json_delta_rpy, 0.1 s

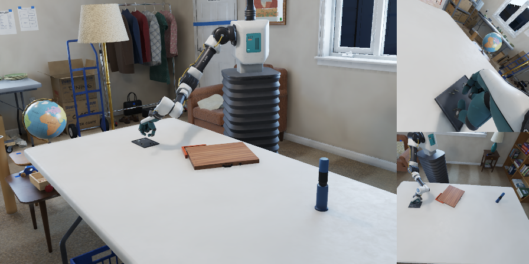R 272 -650 51, -6 -8 -100, -58 -81 10, 4, tips 18 33 106, 18 61 108, 6 44 74, -10 40 66, -21 39 59. Base. Camera 2346 -584 692, -95 10 -29, 12 99 -4

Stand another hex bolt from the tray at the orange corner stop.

{"arm": {"position": {"x": -4.2, "y": -4.8, "z": -3.7}}}
